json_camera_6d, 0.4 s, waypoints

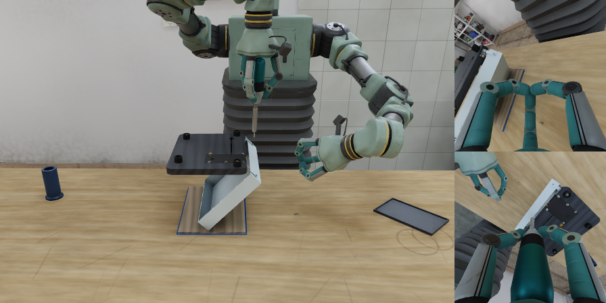R 69 -136 899, 1 91 42, -100 5 -8, 23, tips 0 -17 146, 21 10 146, -14 10 146. L 193 28 1005, -59 24 77, 78 -8 62, 2, tips 0 9 133, 8 -5 132, -8 -4 132. Base. Camera 515, -1 -93 -37
{"right": {"position": [0.069, -0.136, 0.899], "rotation": [0.092, 0.421, -0.902, -0.996, 0.048, -0.080], "gripper": 0.023, "thumb": [0.000, -0.017, 0.146], "index": [0.021, 0.010, 0.146], "middle": [-0.014, 0.010, 0.146]}, "left": {"position": [0.193, 0.028, 1.005], "rotation": [-0.211, -0.968, 0.135, 0.782, -0.084, 0.618], "gripper": 0.002, "thumb": [0.000, 0.009, 0.133], "index": [0.008, -0.005, 0.132], "middle": [-0.008, -0.004, 0.132]}, "base": [0.000, 0.000, 0.000]}

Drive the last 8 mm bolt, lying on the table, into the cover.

{"right": {"position": [-0.015, -0.135, 0.863], "rotation": [-0.011, 0.403, -0.915, -1.000, 0.012, 0.017], "gripper": 0.008, "thumb": [0.000, 0.009, 0.131], "index": [-0.013, -0.008, 0.122], "middle": [0.016, -0.007, 0.122]}, "left": {"position": [0.185, 0.045, 0.987], "rotation": [-0.022, -0.848, 0.529, 0.880, 0.235, 0.413], "gripper": 0.004, "thumb": [0.000, 0.011, 0.133], "index": [0.009, -0.005, 0.132], "middle": [-0.008, -0.004, 0.132]}, "base": [0.000, 0.000, 0.000]}
